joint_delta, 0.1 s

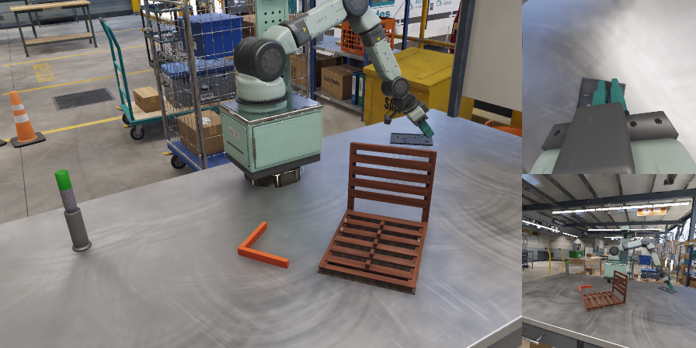R joints -99 66 -18 94 13 -12 18, 96 590 40, 27 54 -80, 90 -44 0, 11. Camera 1164 -625 656, -80 40 -44, 47 88 -6

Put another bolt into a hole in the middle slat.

R476519484529521404510500
